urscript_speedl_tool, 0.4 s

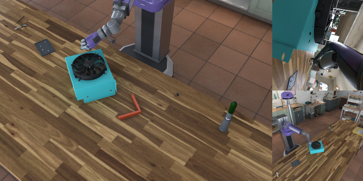R -324 1182 1312, -81 51 28, -33 -3 -94, 0, tips 16 42 123, 17 57 121, 7 35 78, -8 29 68, -17 31 60. Base. Camera 1344, 0 77 63, 100 0 0

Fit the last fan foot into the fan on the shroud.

speedl(in_tool([0.063, 0.026, -0.209, 0.26, 0.26, 0.15]), a=5)
rq_move(255)
set_thumb([0.000, 0.000, 0.000])
set_index([0.000, 0.000, 0.000])
set_middle([0.000, 0.000, 0.000])
set_ring([0.000, 0.000, 0.000])
set_little([0.000, 0.000, 0.000])
set_base([0.000, 0.000, 0.000])
